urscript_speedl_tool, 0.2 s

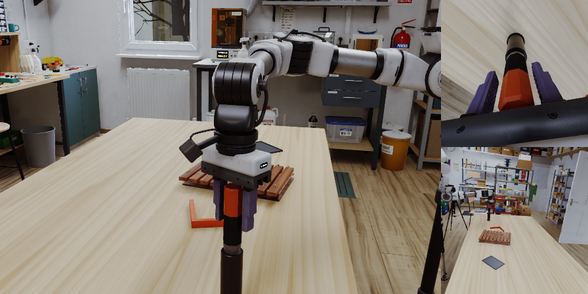R 28 316 631, 0 100 0, -74 0 67, 48. Base. Camera 494, 0 29 96, 100 -1 0

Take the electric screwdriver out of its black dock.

speedl(in_tool([-0.002, 0.004, 0.045, 0.00, 0.00, 0.00]), a=5)
rq_move(144)
set_base([0.000, 0.000, 0.00])
